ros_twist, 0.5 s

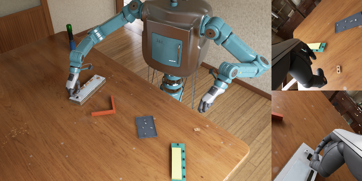R 604 -335 45, -8 5 -100, 100 6 -7, 0, tips 19 38 106, 19 53 108, 6 45 63. L 431 369 142, 0 0 -100, -97 25 0, 18, tips 17 -24 107, 17 -70 107, 6 -44 74. Base. Camera 1385 584 1044, -64 -42 -64, -54 84 -1

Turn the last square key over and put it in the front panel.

right_twist: {linear: {x: 0.008, y: 0.002, z: -0.009}, angular: {x: -0.11, y: -0.21, z: 0.29}}
right_gripper: {position: 0.000}
right_thumb: {thumb_x: 0.000, thumb_y: 0.000, thumb_z: 0.000}
right_index: {index_x: 0.000, index_y: 0.000, index_z: 0.000}
right_middle: {middle_x: 0.000, middle_y: 0.000, middle_z: 0.000}
left_twist: {linear: {x: 0.000, y: 0.000, z: 0.000}, angular: {x: 0.00, y: 0.00, z: 0.00}}
left_gripper: {position: 0.018}
left_thumb: {thumb_x: 0.000, thumb_y: 0.000, thumb_z: 0.000}
left_index: {index_x: 0.000, index_y: 0.000, index_z: 0.000}
left_middle: {middle_x: 0.000, middle_y: 0.000, middle_z: 0.000}
cmd_vel: {linear: {x: 0.000, y: 0.000}, angular: {z: 0.000}}
